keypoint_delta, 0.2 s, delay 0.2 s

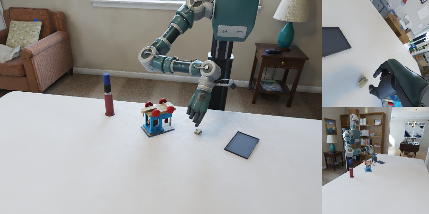R 162 602 890, -16 98 11, -30 6 -95, 13, tips 16 26 124, 16 63 123, 6 44 72, -10 41 64, -21 39 58. Base. Camera 662, 1 51 86, 100 -1 0

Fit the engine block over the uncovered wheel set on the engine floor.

R490500516551507482515504476t500494501i499511502m500500502r500500502l500500502 B500500500
